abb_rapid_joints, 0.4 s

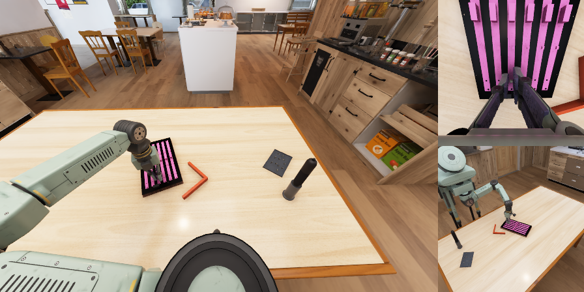R joints -91 101 95 112 79 81 -41, 600 253 37, -1 -4 -100, 36 -93 3, 8. Torso joints 604. Base. Head -2 45. Camera 237 -3 576, 71 -2 -71, -4 -100 0
MoveAbsJ [-90.8,101.3,94.6,112.4,78.8,81.2,-41.4], vmax, fine, tool0;
g_MoveTo 8.3;
Set_torso [603.7];
Set_base [0.0,0.0,0.0];
Set_head [-2.0,45.1];

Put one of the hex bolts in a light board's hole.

MoveAbsJ [-90.8,101.4,94.5,112.4,78.7,81.2,-41.4], vmax, fine, tool0;
g_MoveTo 11.3;
